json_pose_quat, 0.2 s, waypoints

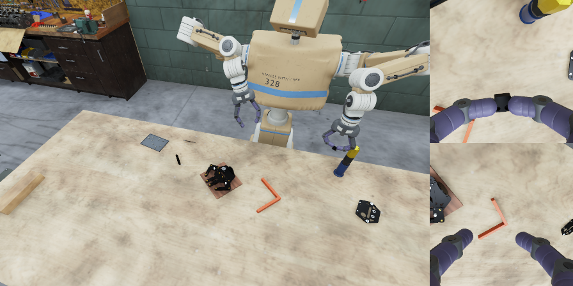R 371 -120 315, 13 36 -92, -34 89 30, 45, tips 0 -39 151, 0 23 150. L 373 234 244, 0 1 -100, 35 94 1, 10, tips 0 14 130, 0 -12 129. Base. Camera 1054 -41 916, -64 -23 -73, -29 95 -5
{"right": {"position": [0.371, -0.120, 0.315], "rotation": [0.097, -0.157, 0.968, 0.170], "gripper": 0.045, "thumb": [0.000, -0.039, 0.151], "index": [0.000, 0.023, 0.150]}, "left": {"position": [0.373, 0.234, 0.244], "rotation": [0.003, -0.179, -0.984, -0.004], "gripper": 0.010, "thumb": [0.000, 0.014, 0.130], "index": [0.000, -0.012, 0.129]}, "base": [0.000, 0.000, 0.000]}

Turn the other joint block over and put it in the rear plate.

{"right": {"position": [0.371, -0.084, 0.280], "rotation": [0.183, -0.244, 0.915, 0.266], "gripper": 0.011, "thumb": [0.000, -0.018, 0.141], "index": [0.000, 0.004, 0.137]}, "left": {"position": [0.379, 0.194, 0.222], "rotation": [0.002, -0.195, -0.981, 0.002], "gripper": 0.000, "thumb": [0.000, 0.010, 0.128], "index": [0.000, -0.006, 0.126]}, "base": [0.000, 0.001, 0.000]}
